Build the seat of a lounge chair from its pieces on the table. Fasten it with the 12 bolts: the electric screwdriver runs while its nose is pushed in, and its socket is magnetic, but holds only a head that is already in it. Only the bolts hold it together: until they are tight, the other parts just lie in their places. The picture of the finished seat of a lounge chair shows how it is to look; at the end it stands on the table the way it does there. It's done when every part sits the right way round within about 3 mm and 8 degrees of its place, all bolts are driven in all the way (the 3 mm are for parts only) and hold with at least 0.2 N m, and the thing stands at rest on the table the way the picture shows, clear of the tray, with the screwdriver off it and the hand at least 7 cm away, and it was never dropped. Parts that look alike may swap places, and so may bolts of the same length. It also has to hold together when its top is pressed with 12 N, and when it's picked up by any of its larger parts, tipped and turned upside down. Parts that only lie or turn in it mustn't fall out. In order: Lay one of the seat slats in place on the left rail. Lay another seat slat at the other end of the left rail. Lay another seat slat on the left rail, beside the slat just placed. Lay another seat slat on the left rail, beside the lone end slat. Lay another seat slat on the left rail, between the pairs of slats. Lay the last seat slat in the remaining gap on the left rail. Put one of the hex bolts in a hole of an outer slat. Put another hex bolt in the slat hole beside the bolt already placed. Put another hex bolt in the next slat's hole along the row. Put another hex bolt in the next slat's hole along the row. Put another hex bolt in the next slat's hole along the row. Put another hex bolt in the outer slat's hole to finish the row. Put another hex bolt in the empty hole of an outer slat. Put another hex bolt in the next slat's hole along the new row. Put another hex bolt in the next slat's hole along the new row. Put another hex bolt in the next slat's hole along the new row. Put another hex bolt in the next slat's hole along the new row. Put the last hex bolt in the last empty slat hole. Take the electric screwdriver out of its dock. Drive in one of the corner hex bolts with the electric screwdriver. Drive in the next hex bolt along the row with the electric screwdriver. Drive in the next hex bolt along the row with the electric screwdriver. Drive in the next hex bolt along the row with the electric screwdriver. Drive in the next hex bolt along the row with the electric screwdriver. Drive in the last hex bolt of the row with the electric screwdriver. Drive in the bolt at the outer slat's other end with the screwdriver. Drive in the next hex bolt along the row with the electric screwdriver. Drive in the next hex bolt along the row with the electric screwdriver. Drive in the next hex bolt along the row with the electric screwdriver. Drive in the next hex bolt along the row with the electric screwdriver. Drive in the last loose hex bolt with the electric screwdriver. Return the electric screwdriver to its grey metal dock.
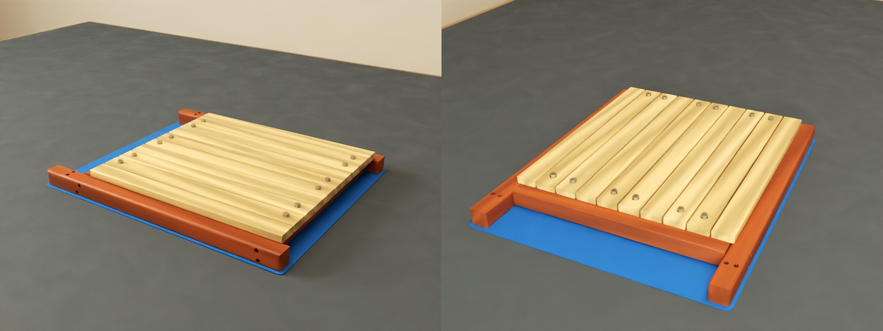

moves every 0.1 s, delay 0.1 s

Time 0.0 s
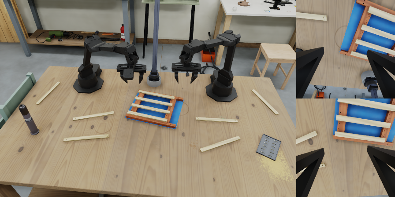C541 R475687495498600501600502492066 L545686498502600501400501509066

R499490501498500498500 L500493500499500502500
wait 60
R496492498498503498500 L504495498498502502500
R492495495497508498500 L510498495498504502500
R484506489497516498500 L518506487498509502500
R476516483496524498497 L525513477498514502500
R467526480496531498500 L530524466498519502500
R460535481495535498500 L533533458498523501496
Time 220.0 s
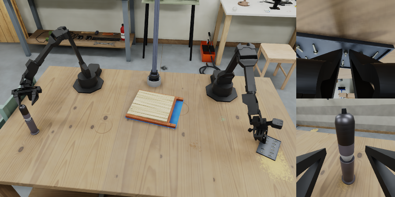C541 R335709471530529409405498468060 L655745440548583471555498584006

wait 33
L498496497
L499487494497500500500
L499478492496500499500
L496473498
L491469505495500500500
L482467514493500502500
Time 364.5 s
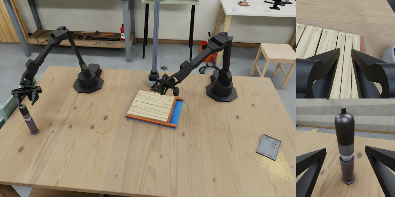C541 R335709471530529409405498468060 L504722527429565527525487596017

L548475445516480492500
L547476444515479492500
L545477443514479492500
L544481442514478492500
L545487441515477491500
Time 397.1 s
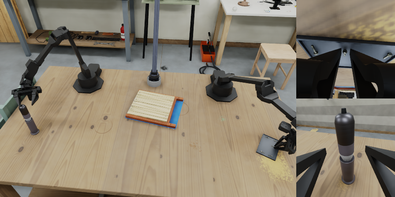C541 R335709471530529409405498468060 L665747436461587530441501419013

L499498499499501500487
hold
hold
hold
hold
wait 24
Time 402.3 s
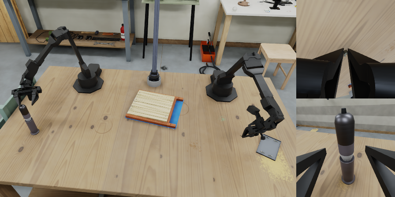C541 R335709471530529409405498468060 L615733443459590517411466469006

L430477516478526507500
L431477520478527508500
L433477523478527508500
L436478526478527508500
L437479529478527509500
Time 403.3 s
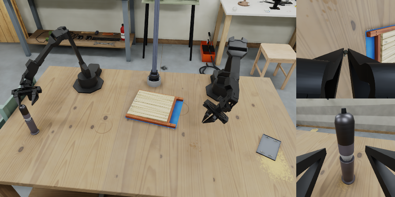C541 R335709471530529409405498468060 L565726464449586504431457558006

L445487545475528509500
L447490547474529508500
L449492549474529508500
L449496548473529507500
L450503544474527506500
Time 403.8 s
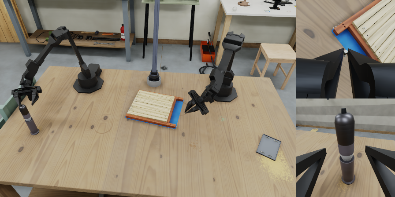C541 R335709471530529409405498468060 L545726483442582499467478592006

L452509536477524505500
L456508524480519504500
L462507512485513504500
L472506504490508503500
L479504499
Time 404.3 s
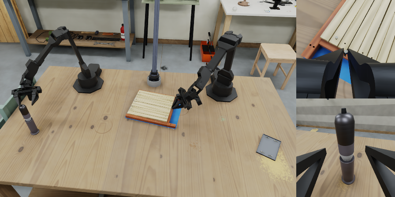C541 R335709471530529409405498468060 L529731493439579495493501600006

L484500495
L487498495
L489496496
hold
hold
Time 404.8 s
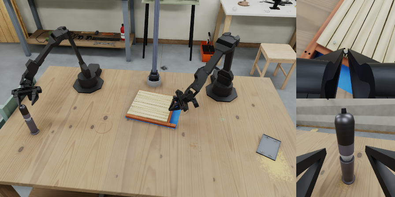C541 R335709471530529409405498468060 L526734492439579494494502600006

hold
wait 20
L492494497
L489496497
L487498496
L485499496
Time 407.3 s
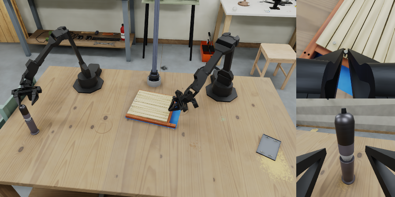C541 R335709471530529409405498468060 L526735492439579494494502600006

L486499496
L487498496
L489497497
L490496497
L491495498
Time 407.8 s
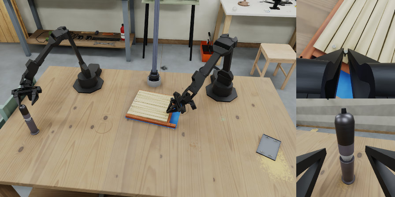C541 R335709471530529409405498468060 L523737492439579494494502600006

L492494498
L492494498
L493495498
L493495498
L493495498
hold
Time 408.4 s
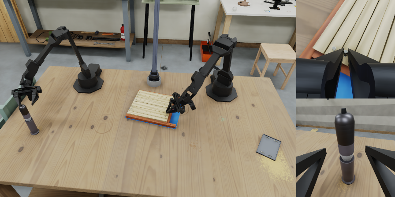C541 R335709471530529409405498468060 L522738491438578494494502600006

L493495497
hold
L494496498498501501500
L495496499498502500500
L496496500
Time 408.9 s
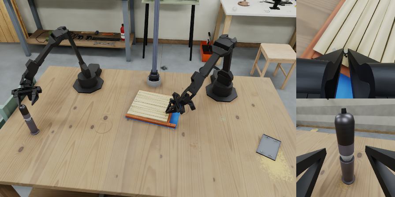C541 R335709471530529409405498468060 L522738491438578494494503600006

L496497500498502500500
L497497500499502500500
hold
hold
hold
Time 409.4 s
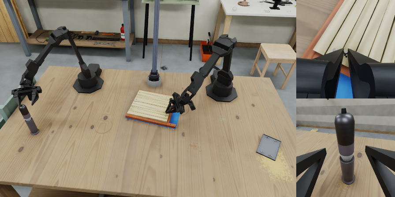C541 R335709471530529409405498468060 L522738491439579494496504600006

hold
hold
hold
hold
hold
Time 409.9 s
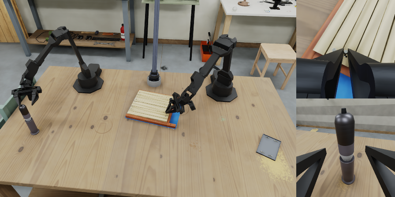C541 R335709471530529409405498468060 L522738491439579494496504600006

hold
hold
hold
hold
hold
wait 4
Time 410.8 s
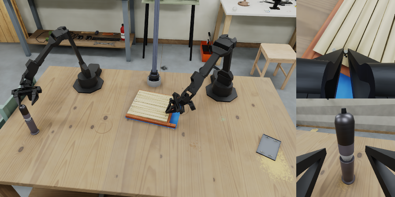C541 R335709471530529409405498468060 L522738491439579494496504600006

hold
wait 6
L498493499499500501500
L500487497499499502500
L503484498500498503500
L507481500500497503500
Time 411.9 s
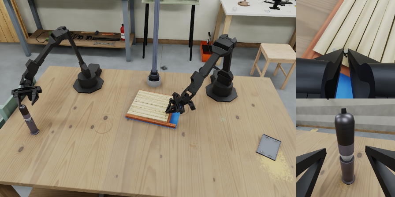C541 R335709471530529409405498468060 L522738491439579495496504600006

L509480500501496503500
L508482500501496503500
L501487500
L494492499499499502500
L491493498
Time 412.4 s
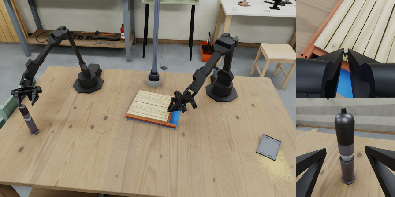C541 R335709471530529409405498468060 L525735492439579495493501600006

L490494498
hold
hold
hold
hold
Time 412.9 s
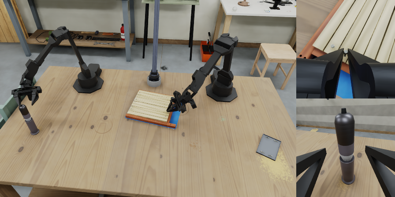C541 R335709471530529409405498468060 L524736492439579495492501600006

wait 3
L493493498
L492494497
L491495497
L491495497
L491495498
L492495498
L492495498
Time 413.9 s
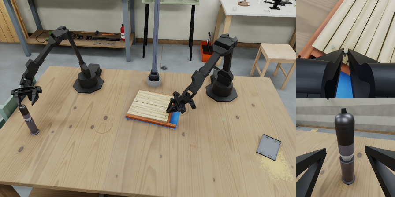C541 R335709471530529409405498468060 L523737492439579494492501600006

hold
L493495497
L493495497
L493495497
hold
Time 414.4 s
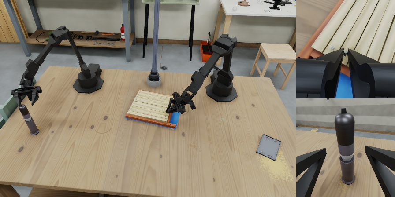C541 R335709471530529409405498468060 L522738492438578494492501600006

L493495498
hold
hold
L494493498498502501500
L495493498
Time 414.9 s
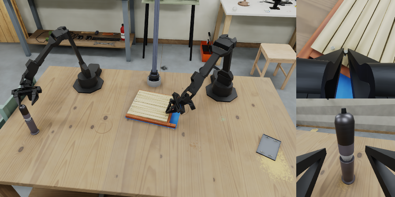C541 R335709471530529409405498468060 L522738492439579494492501600006

L495493499498502501500
L496493499498502501500
L496494499
hold
hold
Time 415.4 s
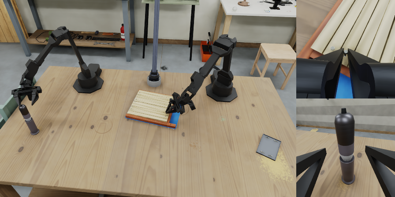C541 R335709471530529409405498468060 L522738492439579495494502600006

hold
hold
hold
hold
hold
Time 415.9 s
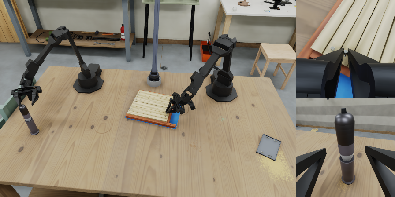C541 R335709471530529409405498468060 L522738492439579495494502600006

hold
hold
hold
hold
hold
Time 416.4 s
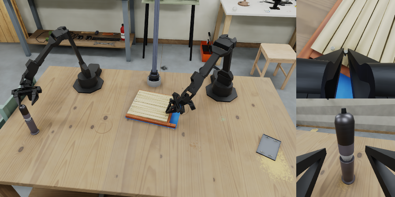C541 R335709471530529409405498468060 L522738492439579495494502600006

hold
hold
hold
hold
hold
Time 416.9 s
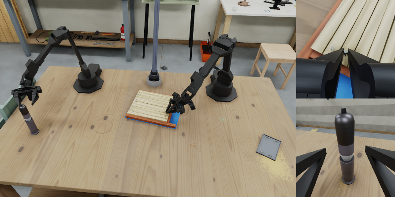C541 R335709471530529409405498468060 L522738492439579495494502600006

hold
L498494499499500503500
L501495498500499505500
L503497499501499509500
L503499500502498512500
L503500501503498514500
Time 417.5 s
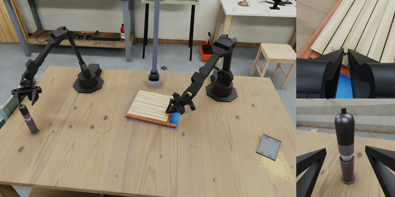C541 R335709471530529409405498468060 L522739492435576495496502600006

L503500501503497514500
L502501500503497511500
L501501499502497508500
L501502498
L501501498501498502515
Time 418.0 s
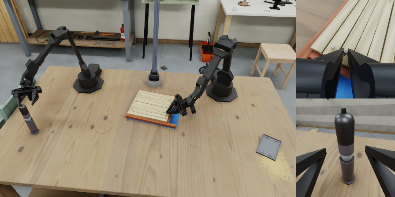C541 R335709471530529409405498468060 L523740493425566496494500600006

L501499498501499501507
hold
hold
hold
L500494498499499501500
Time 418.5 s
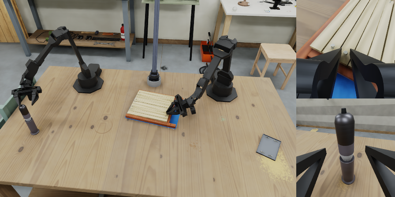C541 R335709471530529409405498468060 L523740493424565496494499600013

L501489497499499502504
L503484497
L506481497
L506479496
L506480496
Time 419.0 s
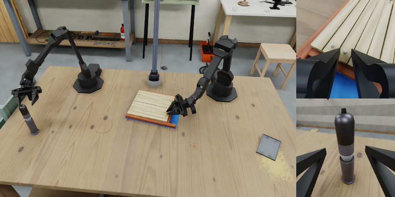C541 R335709471530529409405498468060 L524739493425565496493498600017

hold
hold
L501488498
hold
hold
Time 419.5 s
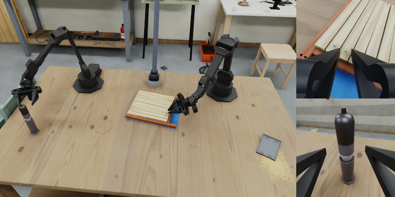C541 R335709471530529409405498468060 L526737493425565496493498600017

hold
hold
hold
hold
hold
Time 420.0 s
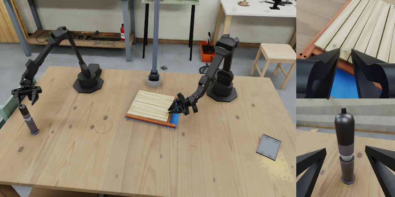C541 R335709471530529409405498468060 L526737493425565496493498600017

hold
hold
hold
hold
hold
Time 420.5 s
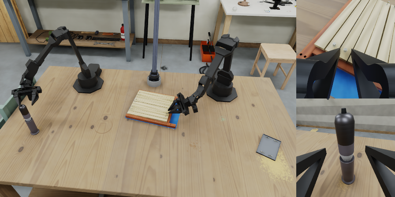C541 R335709471530529409405498468060 L526737493425565496493498600017

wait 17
L499488496498499503500
L498483494497499503500
L498476492496500504500
L504470490494501502500
L513465486491503500500
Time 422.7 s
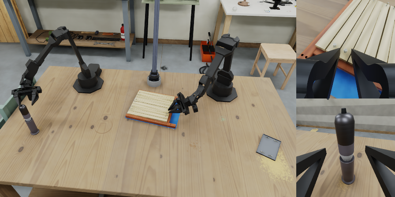C541 R335709471530529409405498468060 L526735492424565496494499600017

L524463478485507497500
L534464470480510494500
L544473462478511489500
L552483457479511484496
L557495457481510480500
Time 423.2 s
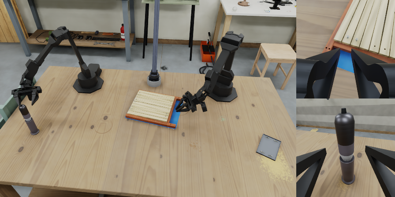C541 R335709471530529409405498468060 L541729484433574491507519598013

L560503458484510478500
L562505459485508478500
L562505458487507478500
L562505458488505478500
L561504459489504477500
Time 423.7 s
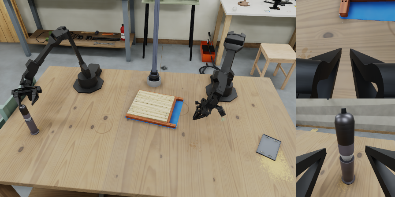C541 R335709471530529409405498468060 L565733470457589484527529592013

L562503459489503477500
L563502458489503478500
L565500458490503478500
L565499458490502478500
L565496458491502478500
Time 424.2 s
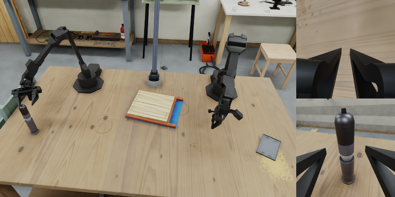C541 R335709471530529409405498468060 L588737458483596476539529587013

L564494458491502479500
L564493459491502479500
L564493461491501479500
L565493461491502478500
L565493461492503478500
